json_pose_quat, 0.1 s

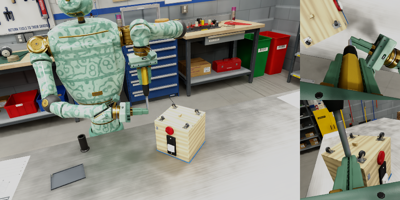R 461 211 222, 17 98 -11, 99 -17 0, 2. L 464 223 374, -1 0 -100, 1 -100 0, 28. Base. Camera 1318 51 730, -87 19 -46, 26 96 -9
{"right": {"position": [0.461, 0.211, 0.222], "rotation": [0.431, -0.567, -0.480, -0.511], "gripper": 0.002}, "left": {"position": [0.464, 0.223, 0.374], "rotation": [0.002, 1.000, 0.003, -0.007], "gripper": 0.028}, "base": [0.000, 0.000, 0.000]}

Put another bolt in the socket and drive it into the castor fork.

{"right": {"position": [0.460, 0.211, 0.222], "rotation": [0.434, -0.566, -0.478, -0.513], "gripper": 0.016}, "left": {"position": [0.464, 0.223, 0.373], "rotation": [0.002, 1.000, 0.003, -0.006], "gripper": 0.000}}
